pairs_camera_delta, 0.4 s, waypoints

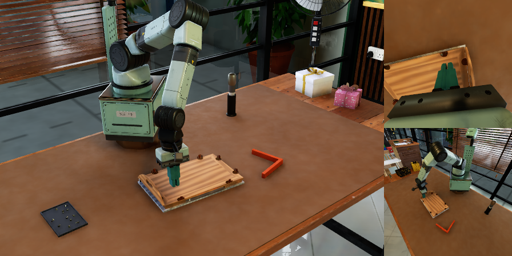R -57 173 1433, 5 91 41, -89 22 -40, 3. Camera 875, -2 -89 -45

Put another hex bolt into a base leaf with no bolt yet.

position x=-86 y=-27 z=-23 rotation rx=+1.0 ry=+0.1 rz=+0.8 grip=+8
